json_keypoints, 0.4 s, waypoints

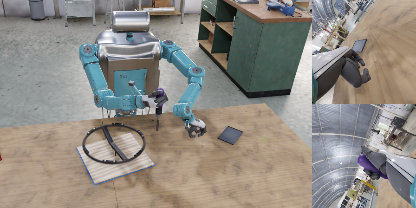R 696 75 404, 2 92 40, 100 -4 5, 0, tips 67 95 78, 21 31 75, 5 28 63. L 591 274 55, -10 0 -99, 12 -99 -1, 3, tips 18 -34 107, 18 -61 108, 7 -43 74. Base. Camera 1858 -335 1093, -82 24 -52, 25 97 5
{"right": {"points": [693.8, -34.8, 356.4, 686.1, 75.8, 403.4, 706.1, 75.0, 404.4], "thumb": [66.8, 95.2, 78.1], "index": [21.2, 30.5, 75.2], "middle": [5.0, 27.5, 62.7]}, "left": {"points": [603.6, 273.9, 174.3, 592.8, 262.2, 54.7, 590.1, 285.5, 55.0], "thumb": [18.0, -33.7, 106.8], "index": [18.3, -60.8, 107.8], "middle": [6.6, -43.5, 74.0]}, "base": [0.0, 0.0, 0.000]}

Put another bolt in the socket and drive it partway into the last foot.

{"right": {"points": [693.5, -34.7, 357.4, 685.8, 76.1, 403.9, 705.7, 75.3, 404.8], "thumb": [64.2, 95.3, 80.1], "index": [21.7, 30.8, 65.7], "middle": [5.7, 32.8, 57.2]}, "left": {"points": [594.7, 294.2, 163.8, 595.4, 288.2, 43.4, 587.0, 310.3, 44.6], "thumb": [18.0, -33.5, 106.8], "middle": [6.6, -43.6, 74.2]}, "base": [-0.1, 0.0, 0.000]}
